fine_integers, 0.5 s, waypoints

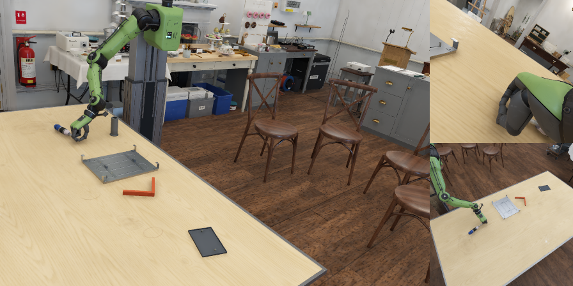R 280 -604 768, 8 -6 -100, 12 -99 7, 0, tips 16 40 106, 19 51 108, 6 44 64, -10 42 58. Base. Camera 2032 -1303 1657, -67 63 -40, 63 76 15
27994,-60423,76793,30690,1936,1164,0,1608,3956,10559,1928,5053,10761,625,4427,6419,-987,4207,5769,0,0,0

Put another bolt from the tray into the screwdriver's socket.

28046,-60417,76811,30675,1945,1171,0,1607,4055,10560,1928,4953,10761,621,4436,6423,-982,4129,5842,0,0,1
